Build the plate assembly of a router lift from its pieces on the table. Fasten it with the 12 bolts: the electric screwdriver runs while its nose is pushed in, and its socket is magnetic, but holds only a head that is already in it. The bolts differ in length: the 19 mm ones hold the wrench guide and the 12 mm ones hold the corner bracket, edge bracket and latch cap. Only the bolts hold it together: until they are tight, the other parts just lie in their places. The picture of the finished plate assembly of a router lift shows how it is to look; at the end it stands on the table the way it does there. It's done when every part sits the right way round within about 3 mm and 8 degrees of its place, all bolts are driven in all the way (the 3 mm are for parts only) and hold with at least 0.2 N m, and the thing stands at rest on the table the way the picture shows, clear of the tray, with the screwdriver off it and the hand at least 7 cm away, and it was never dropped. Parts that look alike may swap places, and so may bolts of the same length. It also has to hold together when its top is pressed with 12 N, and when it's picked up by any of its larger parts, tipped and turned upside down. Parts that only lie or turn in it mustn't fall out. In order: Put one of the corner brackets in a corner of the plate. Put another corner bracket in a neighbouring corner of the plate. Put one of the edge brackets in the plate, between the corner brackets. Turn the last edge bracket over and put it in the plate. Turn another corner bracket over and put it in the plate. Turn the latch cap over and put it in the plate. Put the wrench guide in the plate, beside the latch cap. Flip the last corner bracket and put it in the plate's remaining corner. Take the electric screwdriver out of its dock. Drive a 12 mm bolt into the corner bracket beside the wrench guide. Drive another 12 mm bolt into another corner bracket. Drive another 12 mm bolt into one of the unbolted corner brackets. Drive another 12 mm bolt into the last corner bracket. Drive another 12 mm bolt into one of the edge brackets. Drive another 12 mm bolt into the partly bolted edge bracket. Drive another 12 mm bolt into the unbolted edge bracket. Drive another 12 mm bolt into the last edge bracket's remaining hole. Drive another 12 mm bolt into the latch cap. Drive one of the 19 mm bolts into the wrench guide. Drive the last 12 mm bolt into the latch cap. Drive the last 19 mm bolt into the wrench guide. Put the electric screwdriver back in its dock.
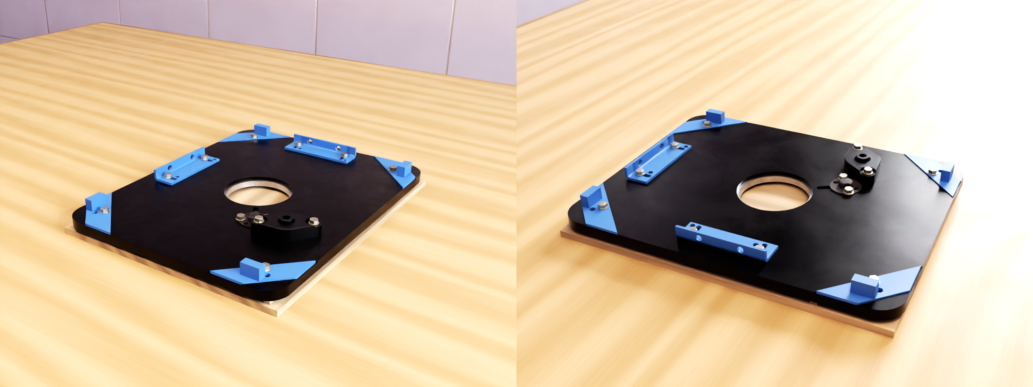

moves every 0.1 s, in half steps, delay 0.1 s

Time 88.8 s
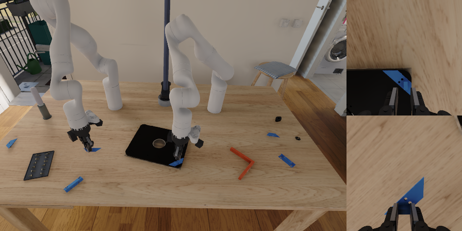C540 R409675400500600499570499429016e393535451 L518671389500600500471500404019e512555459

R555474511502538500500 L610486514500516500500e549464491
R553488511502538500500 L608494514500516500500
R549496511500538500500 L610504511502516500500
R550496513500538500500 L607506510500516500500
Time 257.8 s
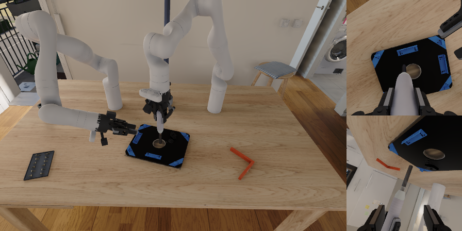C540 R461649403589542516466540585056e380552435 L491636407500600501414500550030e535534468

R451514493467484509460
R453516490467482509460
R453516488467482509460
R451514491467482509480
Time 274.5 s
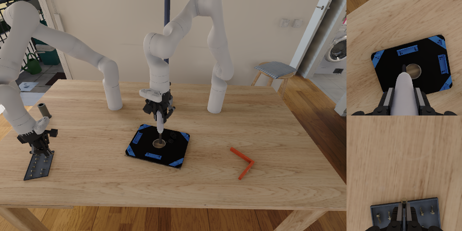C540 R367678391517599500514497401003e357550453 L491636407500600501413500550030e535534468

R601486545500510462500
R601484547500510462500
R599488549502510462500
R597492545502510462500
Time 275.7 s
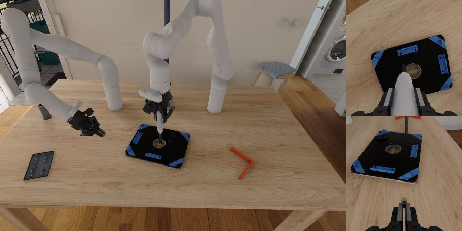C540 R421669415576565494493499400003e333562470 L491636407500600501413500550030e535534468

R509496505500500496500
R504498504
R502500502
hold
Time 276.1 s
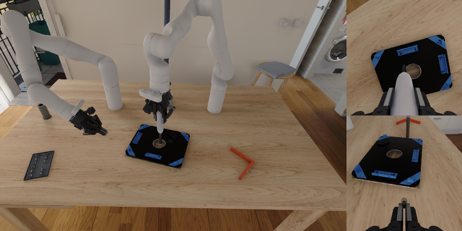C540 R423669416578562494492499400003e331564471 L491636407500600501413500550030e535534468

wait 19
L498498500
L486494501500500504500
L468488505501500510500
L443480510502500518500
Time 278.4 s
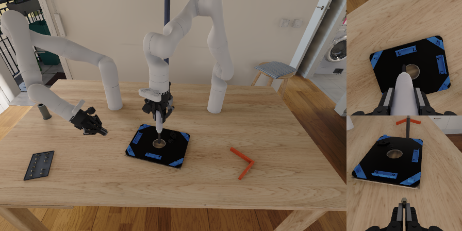C540 R423669416578562494492499400003e331564471 L489635407499600501414498550030e535534468

L421472512500500524500
L403468515501500530500
L395466516503498532500
L393466516503498532500
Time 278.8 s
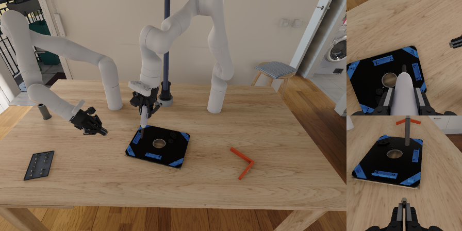C540 R423669416578563494492499400003e331564471 L472630410481598502415482550030e536534468

L395470516503500532500
L405478515501500530500
L423486511500500524500
L449500509502500516500
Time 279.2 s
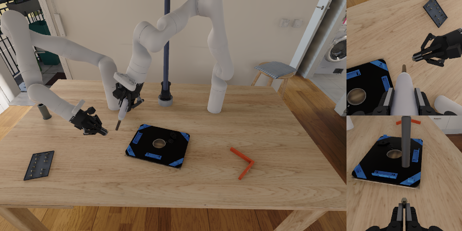C540 R423669416578563494492499400003e331564471 L451624413461592503421465549030e535535467

L473512507
L488516501
L494512501
L498506500
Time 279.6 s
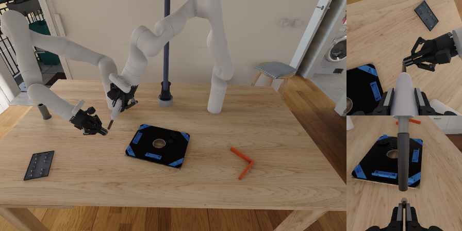C540 R423669416578563494492499400003e331564471 L445626414456590504422460549030e534536466

hold
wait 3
L500500500
hold
hold
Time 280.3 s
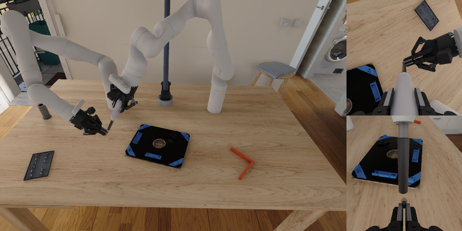C540 R423669416578562494492499400003e331564471 L445627414457590504422460549030e534536466

hold
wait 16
L498502498
L496506496
L496510498
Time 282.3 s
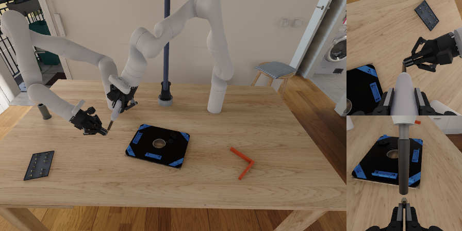C540 R423669416578562494492499400003e331564471 L445628414457590504422460549030e533536466

R500498500 L496508500
L496504500
L498504498
L498502498
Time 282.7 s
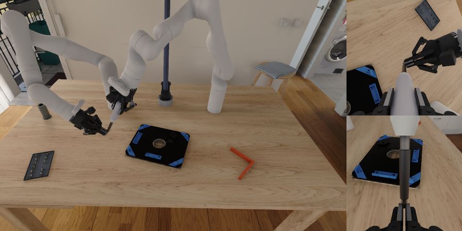C540 R423668416578563494492499400003e331564471 L444630414457590504422460549030e533537465

hold
L500500500
L500502502
L500504502
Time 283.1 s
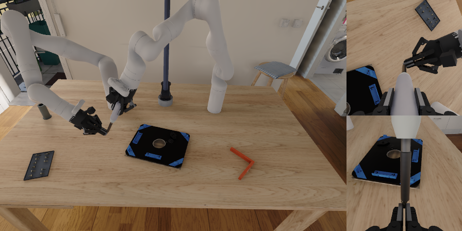C540 R423668416578563494492499400003e331564471 L444630414456590504422460549030e532537465

L498502502498504500500
L498504500492518501500e496502502
L498504500486530501500
L498504500484534502500
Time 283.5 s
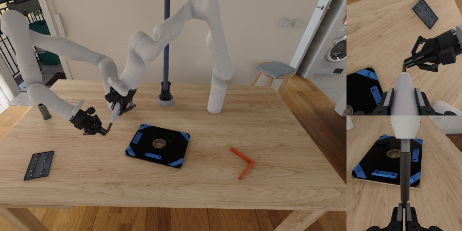C540 R423669416578563493492499400003e331564471 L443630414456590504427462557030e532537465

L498504502482534502500
R502498500500500498500 L498504502482536502500
L498502502482536502500
L498502500484536502500
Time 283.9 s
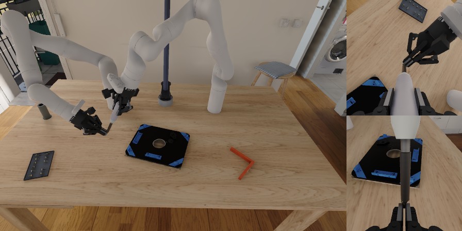C540 R423669416578563493492499400003e331564471 L443630414457590503445471578030e533537464

L496502500484536502500
L498502500484536502500
L498502502482534504500
L498504502482534504500
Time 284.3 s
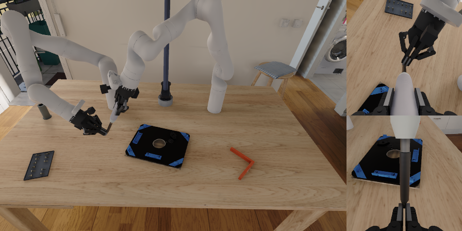C540 R423669416578562493492499400003e331564471 L443630414457590504468481593030e534537462

L498502502482536502500
L498496502482536500500
L500500502484530504500
L500500500492518503500
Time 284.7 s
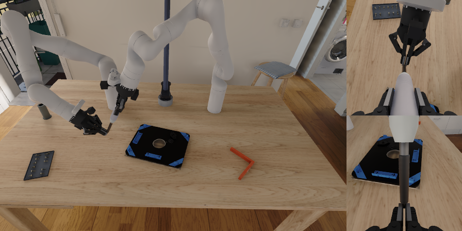C540 R423669416578562493492499400003e331564471 L443631415457590502492494599030e536537461

hold
hold
hold
hold
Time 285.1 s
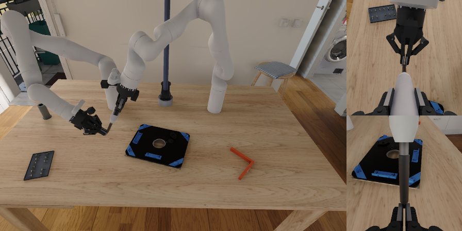C540 R423668416578562493492499400003e331564471 L443631415457590503497496600030e537537461

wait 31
R500500500500500500514
R500500500500500500507
hold
hold
hold
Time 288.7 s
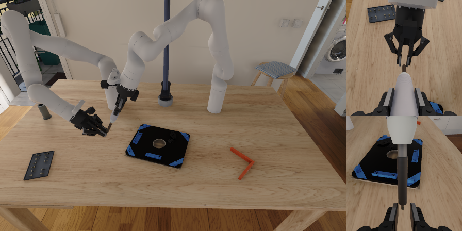C540 R423668416578562493492499400012e331564471 L443631416457590503497495600030e536537460

hold
hold
R490492501 L506488499
R478482502 L514476499
R453474496500500504500 L538474502500500496500
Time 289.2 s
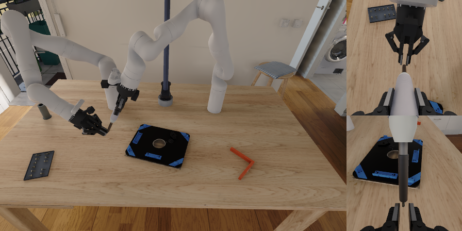C540 R422667416578562493492499400013e331564472 L443630415456590503497495600030e537537460

R431474491499498512500 L567490512499500490500
R418484480496496522500 L590506519499500486500
R419500470495492531500 L601510522500500484500
R420512460495490535500 L605512524500500482500
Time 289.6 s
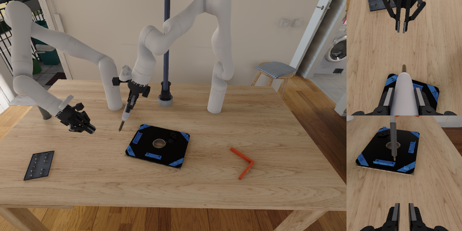C540 R408663414571570493494496400013e335557478 L458628418463593502497497600030e543532465

R417518456496490539500 L605514528500500482500
R413520456494490539500 L605512528498500482500
R415520456494490539500 L605510528498500480500
R413520454496492541500 L605512528500500480500
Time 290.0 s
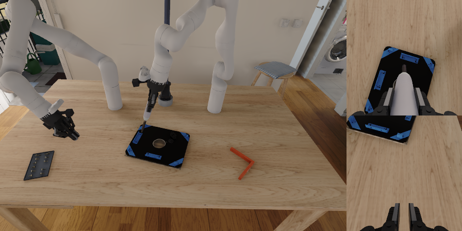C540 R390667405551586494502492400013e343550473 L480632424475597501496498600030e552527473

R415520452496490541497 L603514526500500482500
R411520452496490541500 L603514526500500482500
R413520454498490538500 L603512528500500482500
R415518456500490540500 L605514528498500480500
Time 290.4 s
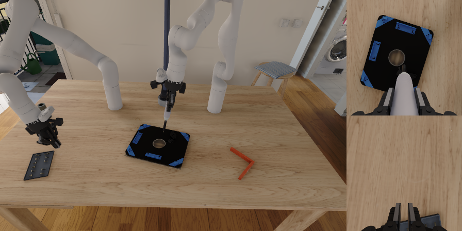C540 R370672394523597495513491401010e353547463 L504635430489599501496499600030e561522482

R416520460500488540500 L605520528498500482500
R418520460500488540500 L581528522499500486500
R415518456500488540500 L548538515501500492500e497500506
R426528457499490536500 L519540508
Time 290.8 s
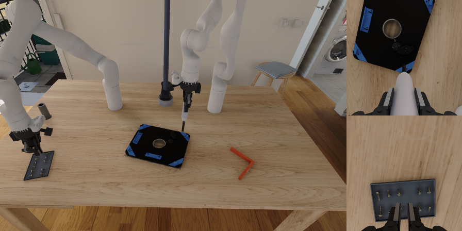C540 R354675387500600496521496402010e358548455 L521640434498600500496500600030e565521487

R438544466501492530500 L507532505
R462554480500494520500 L502518502
R485550491 L500510500
R496540500 L502506502
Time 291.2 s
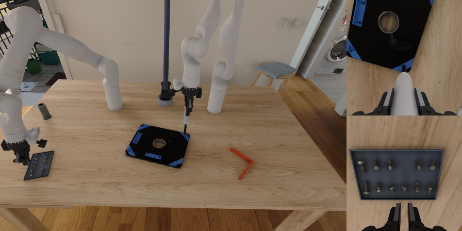C540 R342685381482598495527500404010e362553444 L522646435500600500496500600030e563521485

R502532504 L502504502500500498500
R500520502 L502500502
R500514500
R502512500
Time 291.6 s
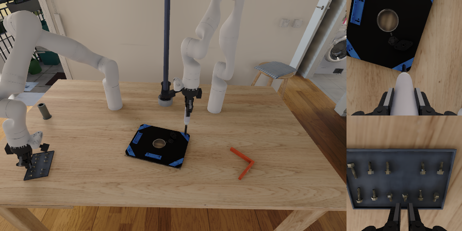C540 R342690381482598495527500404010e362555442 L523647436501600500496500600030e562521485

R504508500
R502506500
R500504500
hold
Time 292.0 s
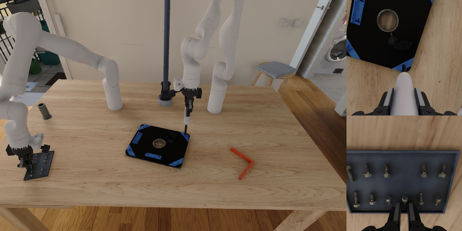C540 R343691381482598495527500404010e362556441 L523647436500600500496500600030e562521485

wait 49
R502502500 L498500500
L498500498
R504502500
R504502500500500500495 L500500500
R502502500500500500490 L500502500
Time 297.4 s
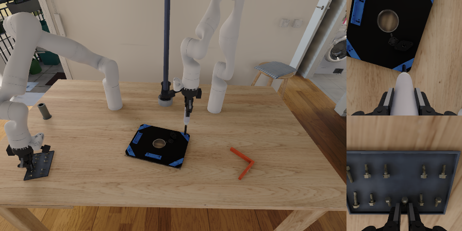C540 R343691381482598495527500404010e362556441 L522647435500600500496500600030e562521485

R500496500 L500502500
R500500500 L500502500
L500502500
L500502500
